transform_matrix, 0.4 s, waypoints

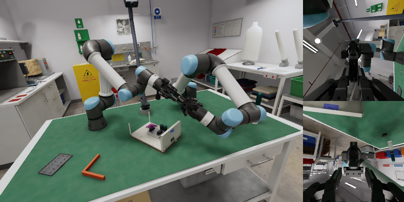R 447 94 1049, 67 55 -50, -63 77 -1, 56. L 472 115 1029, -67 -56 50, -38 -32 -87, 16. Camera 1167 -251 1360, -89 24 -38, 29 95 -8
right matrix: -0.383 -0.633 0.673 0.447 -0.319 0.774 0.547 0.094 -0.867 -0.005 -0.498 1.049; gripper: 0.056
left matrix: -0.642 -0.380 -0.666 0.472 0.767 -0.323 -0.555 0.115 -0.004 -0.867 0.498 1.029; gripper: 0.016

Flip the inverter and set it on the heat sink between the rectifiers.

right matrix: -0.385 -0.634 0.671 0.447 -0.320 0.774 0.547 0.094 -0.866 -0.004 -0.501 1.048; gripper: 0.050
left matrix: -0.642 -0.380 -0.666 0.472 0.767 -0.323 -0.555 0.115 -0.005 -0.867 0.499 1.029; gripper: 0.000
